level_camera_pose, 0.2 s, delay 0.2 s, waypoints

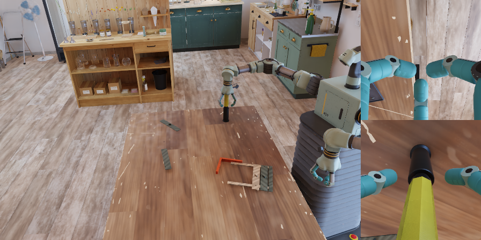R 272 977 1847, -3 100 -4, 3 -4 -100, 64, tips 0 -40 142, 35 20 142, -35 20 141. L 589 937 983, 0 100 0, 87 0 50, 15, tips 0 16 133, 13 -7 133, -14 -8 133. Base. Camera 1112, -3 51 86, 100 6 0
R568744712497600496503496400064t500500500i500500500m500500500 L647734496500600500587500550015t500500500i500500500m500500500 B500500500

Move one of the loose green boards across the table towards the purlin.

R568741712497600496503496400064
